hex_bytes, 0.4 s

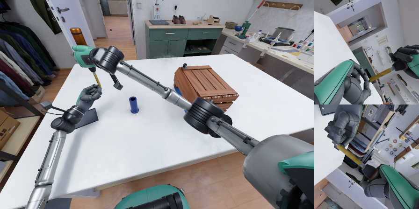R -273 205 469, -24 13 96, -96 15 -26, 0, tips 34 65 102, 20 39 66, 5 37 66, -9 34 62, -22 32 59. L -255 334 408, 85 -24 47, 48 -3 -88, 0, tips 17 -40 106, 19 -52 108, 7 -45 63, -10 -43 57, -22 -41 52. Base. Head -14 37. Camera 1243, 3 74 67, 100 -4 0

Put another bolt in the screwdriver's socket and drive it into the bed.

800800800800800800FFF80080080080080080080080080080080080080080080083C8038128027E6806FFC8008008008008008008008007F18008008008017F17F4800800800800800
